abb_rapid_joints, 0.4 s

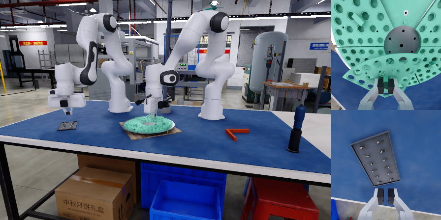R joints -7 12 -5 147 4 21 -31, 496 -459 90, 0 0 -100, -28 96 0, 7. L joints 0 21 37 138 -28 28 -33, 427 38 92, -1 0 -100, -100 8 1, 7. Camera 1406 326 380, -95 -21 -24, -22 97 1
T_ROB_R: MoveAbsJ [-6.6,11.9,-5.5,147.2,3.5,21.2,-31.2], vmax, fine, tool0;
T_ROB_R: g_MoveTo 7.3;
T_ROB_L: MoveAbsJ [0.4,21.0,37.4,138.2,-27.6,28.0,-33.5], vmax, fine, tool0;
T_ROB_L: g_MoveTo 6.6;

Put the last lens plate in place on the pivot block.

T_ROB_R: MoveAbsJ [-9.8,16.5,-6.0,144.2,5.7,19.3,-33.7], vmax, fine, tool0;
T_ROB_R: g_MoveTo 8.6;
T_ROB_L: MoveAbsJ [10.1,27.5,38.3,129.2,-31.7,32.5,-32.8], vmax, fine, tool0;
T_ROB_L: g_MoveTo 0.0;
